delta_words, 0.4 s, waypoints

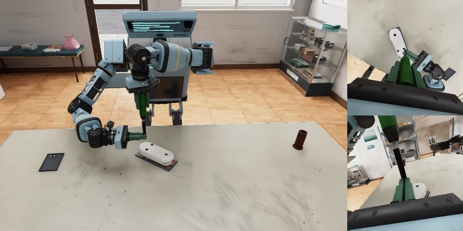R -129 651 856, 100 0 6, 6 1 -100, 3. L -124 493 856, 0 100 -1, -92 0 -39, 30. Camera 785, 0 54 84, 100 0 0

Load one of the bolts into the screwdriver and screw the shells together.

R left 5 up 1 near 1 tipaway 0 close 3 L down 2 tipaway 0 close 29
